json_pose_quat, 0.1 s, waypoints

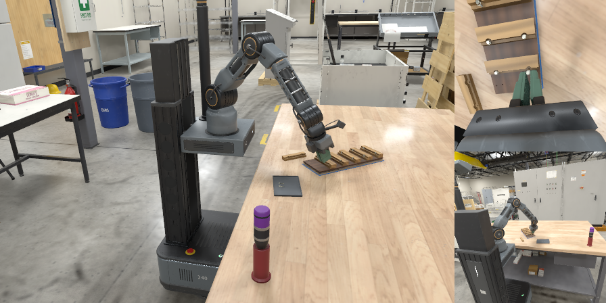R 517 -206 61, 34 24 -91, 63 -78 3, 6. Base. Camera 471 -1516 616, -23 89 -38, 97 24 -3
{"arm": {"position": [0.517, -0.206, 0.061], "rotation": [0.058, -0.921, -0.327, -0.205], "gripper": 0.006}, "base": [0.000, 0.000, 0.000]}

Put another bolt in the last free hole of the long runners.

{"arm": {"position": [0.519, -0.203, 0.058], "rotation": [0.064, -0.927, -0.309, -0.201], "gripper": 0.000}}
